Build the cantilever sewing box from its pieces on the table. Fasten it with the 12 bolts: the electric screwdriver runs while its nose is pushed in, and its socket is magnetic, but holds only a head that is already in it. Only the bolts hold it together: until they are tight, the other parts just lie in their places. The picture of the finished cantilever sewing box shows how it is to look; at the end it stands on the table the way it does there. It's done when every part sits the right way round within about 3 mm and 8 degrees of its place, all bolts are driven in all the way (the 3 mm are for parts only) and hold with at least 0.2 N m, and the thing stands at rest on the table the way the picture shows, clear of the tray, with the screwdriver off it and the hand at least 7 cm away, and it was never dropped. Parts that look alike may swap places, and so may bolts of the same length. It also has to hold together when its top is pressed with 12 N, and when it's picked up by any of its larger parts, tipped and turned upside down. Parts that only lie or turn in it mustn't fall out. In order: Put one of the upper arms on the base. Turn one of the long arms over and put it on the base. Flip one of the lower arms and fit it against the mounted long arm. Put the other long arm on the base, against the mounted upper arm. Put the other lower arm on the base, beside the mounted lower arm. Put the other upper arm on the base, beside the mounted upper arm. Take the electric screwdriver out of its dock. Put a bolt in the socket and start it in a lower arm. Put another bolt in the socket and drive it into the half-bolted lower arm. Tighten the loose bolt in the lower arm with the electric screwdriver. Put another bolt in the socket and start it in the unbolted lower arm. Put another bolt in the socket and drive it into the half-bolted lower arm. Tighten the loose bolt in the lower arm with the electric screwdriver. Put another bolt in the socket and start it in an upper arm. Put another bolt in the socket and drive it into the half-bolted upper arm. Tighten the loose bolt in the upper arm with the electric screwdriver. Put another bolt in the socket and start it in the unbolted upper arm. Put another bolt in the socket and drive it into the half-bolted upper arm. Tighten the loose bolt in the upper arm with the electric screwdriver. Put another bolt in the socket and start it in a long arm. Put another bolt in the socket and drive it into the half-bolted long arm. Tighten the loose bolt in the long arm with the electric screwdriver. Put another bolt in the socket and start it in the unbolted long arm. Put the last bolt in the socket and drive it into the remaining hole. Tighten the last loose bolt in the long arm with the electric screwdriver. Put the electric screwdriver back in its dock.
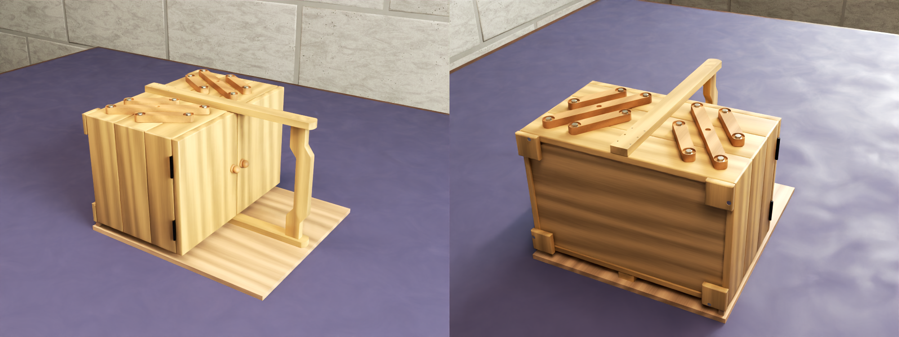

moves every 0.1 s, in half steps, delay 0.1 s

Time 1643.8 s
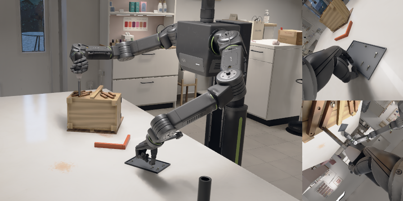C515 R415587676460515410591515462000t513539602i517547604m505528597r489539603l477540591e466577774 L502653582500600500557500418003t514472590i515449592m505463562r491466555l482467550e573576588

hold
Rt498512495
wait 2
Ri499490497
Rt498511496
Rl501499499
Ri500491497
hold
Rt499517492i500487495m500498499
R501500501t499519490i500486494m500498498
R501504501t499519491l500499500
R501506501t499517492
R501508501i501487495
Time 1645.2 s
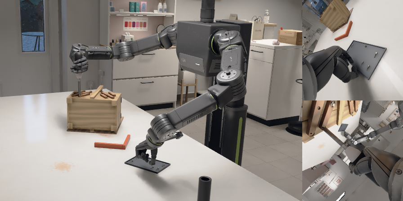C515 R415587676460515410591515462000t513540601i516547604m505528597r489539603l476540591e466577774 L502653582500600500557500418003t514472590i515449592m505463562r491466555l482467550e573576588

hold
hold
hold
hold
